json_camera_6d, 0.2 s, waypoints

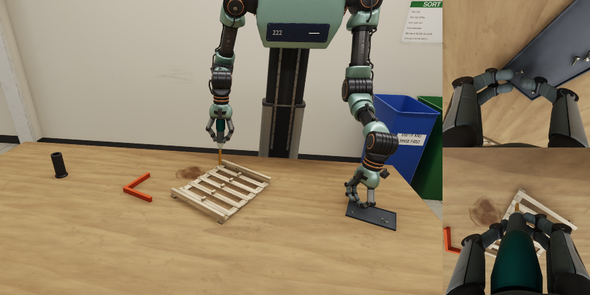R -5 -37 1142, -3 91 42, 100 6 -7, 21, tips 0 -20 145, 12 19 146, -12 17 146. L 468 194 979, -12 89 45, 22 47 -86, 9, tips 0 13 129, 12 -12 131, -12 -12 130. Base. Camera 605, 1 -90 -43
{"right": {"position": [-0.005, -0.037, 1.142], "rotation": [0.093, -0.411, 0.907, 0.995, 0.064, -0.073], "gripper": 0.021, "thumb": [0.000, -0.020, 0.145], "index": [0.012, 0.019, 0.146], "middle": [-0.012, 0.017, 0.146]}, "left": {"position": [0.468, 0.194, 0.979], "rotation": [0.968, 0.007, 0.252, 0.220, 0.465, -0.857], "gripper": 0.009, "thumb": [0.000, 0.013, 0.129], "index": [0.012, -0.012, 0.131], "middle": [-0.012, -0.012, 0.130]}, "base": [0.000, 0.000, 0.000]}

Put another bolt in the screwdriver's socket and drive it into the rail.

{"right": {"position": [-0.005, -0.037, 1.143], "rotation": [0.093, -0.412, 0.906, 0.995, 0.064, -0.073], "gripper": 0.006, "thumb": [0.000, 0.003, 0.135], "index": [0.012, -0.001, 0.138], "middle": [-0.012, 0.001, 0.139]}, "left": {"position": [0.468, 0.201, 0.982], "rotation": [0.973, 0.018, 0.230, 0.196, 0.467, -0.863], "gripper": 0.009, "thumb": [0.000, 0.014, 0.129], "index": [0.012, -0.012, 0.131], "middle": [-0.012, -0.012, 0.130]}, "base": [0.000, 0.000, 0.000]}
